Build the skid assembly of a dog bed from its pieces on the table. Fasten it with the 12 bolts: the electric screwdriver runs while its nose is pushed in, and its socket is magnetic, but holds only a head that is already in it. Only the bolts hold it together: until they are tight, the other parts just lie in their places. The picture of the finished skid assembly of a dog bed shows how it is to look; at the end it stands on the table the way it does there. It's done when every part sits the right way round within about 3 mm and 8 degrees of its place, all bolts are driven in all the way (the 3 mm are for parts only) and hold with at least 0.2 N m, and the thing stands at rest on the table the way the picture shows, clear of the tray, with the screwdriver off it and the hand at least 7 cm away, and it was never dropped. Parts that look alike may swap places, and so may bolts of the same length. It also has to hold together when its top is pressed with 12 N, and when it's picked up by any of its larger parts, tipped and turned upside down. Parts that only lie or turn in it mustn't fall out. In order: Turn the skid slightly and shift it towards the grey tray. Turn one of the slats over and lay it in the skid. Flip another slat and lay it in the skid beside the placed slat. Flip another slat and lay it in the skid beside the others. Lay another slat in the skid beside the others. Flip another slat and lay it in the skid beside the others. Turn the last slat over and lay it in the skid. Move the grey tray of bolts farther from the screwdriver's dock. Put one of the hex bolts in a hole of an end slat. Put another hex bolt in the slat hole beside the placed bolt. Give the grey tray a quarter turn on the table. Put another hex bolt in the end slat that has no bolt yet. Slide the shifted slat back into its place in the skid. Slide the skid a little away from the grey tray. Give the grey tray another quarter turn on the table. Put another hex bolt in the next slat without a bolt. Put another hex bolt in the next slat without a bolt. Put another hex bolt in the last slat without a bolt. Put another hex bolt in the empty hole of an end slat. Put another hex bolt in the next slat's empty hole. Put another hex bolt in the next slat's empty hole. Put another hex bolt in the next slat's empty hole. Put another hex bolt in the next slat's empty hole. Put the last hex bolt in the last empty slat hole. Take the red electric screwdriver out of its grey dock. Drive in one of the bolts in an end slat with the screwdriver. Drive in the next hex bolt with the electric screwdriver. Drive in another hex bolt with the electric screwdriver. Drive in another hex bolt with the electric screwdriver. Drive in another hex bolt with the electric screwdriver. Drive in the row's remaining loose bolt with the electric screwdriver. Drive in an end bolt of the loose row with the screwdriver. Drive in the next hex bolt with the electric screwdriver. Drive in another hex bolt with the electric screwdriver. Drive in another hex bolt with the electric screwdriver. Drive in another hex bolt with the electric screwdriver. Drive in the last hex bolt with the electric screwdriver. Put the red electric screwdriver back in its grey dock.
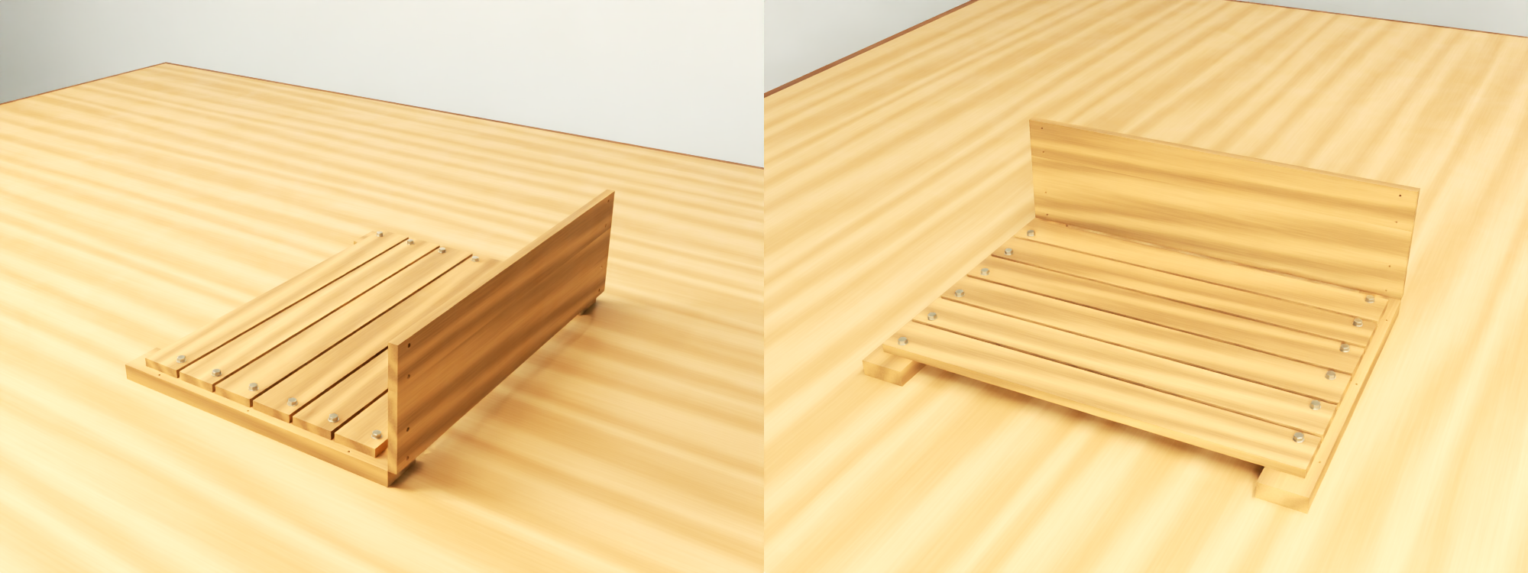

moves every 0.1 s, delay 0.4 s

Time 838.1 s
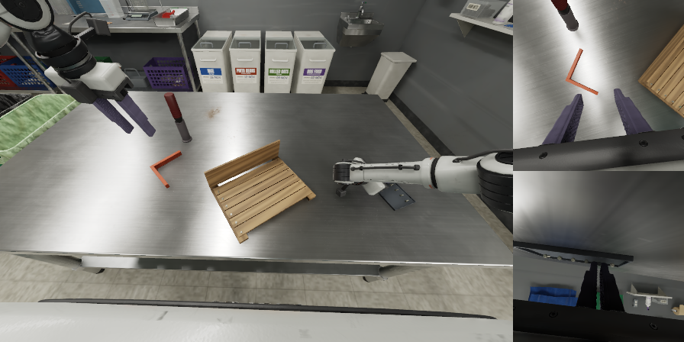C550 R627627348587544522475500597006e602548288 L419573344507598520597498477056e376527273 E502551

R453490510496506520500
R451493511497505520500e487491509
R451495510498505519500
R450495511499505519500
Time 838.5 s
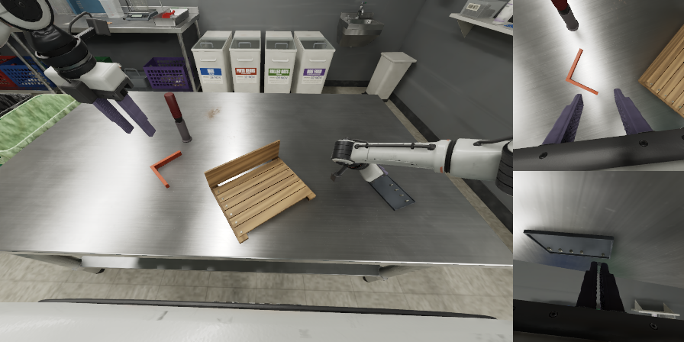C550 R614620350577562515481500598006e601542290 L419573344507598520597498477056e376527273 E502551

R451495511499505519500
R451496511499505519500
R450497512499505519500
R450498512500505518500e481500508
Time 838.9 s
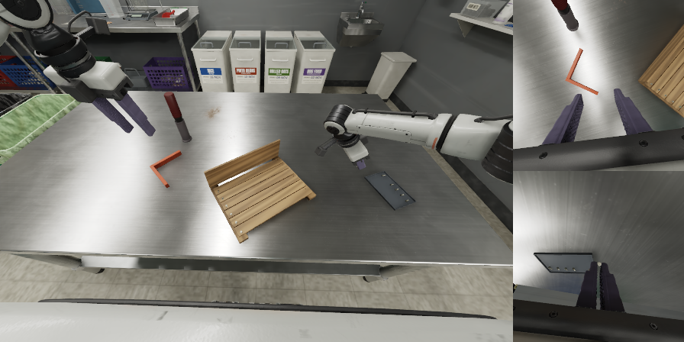C550 R592617355556583506490500599006e595539293 L419573344507598520597498477056e376527273 E502551

R449499512500505518500
R449499512501505519500
R450500512501505519500
R450500513502505519500
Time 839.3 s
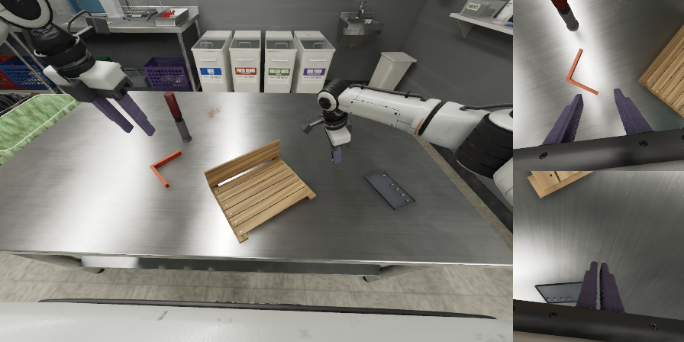C550 R570615360530596501498500600006e586540297 L420573344507598520597498477056e376527273 E502551

R450502513502505519500
R455505511502505517500
R461507510502505514500
R472507508502503510500
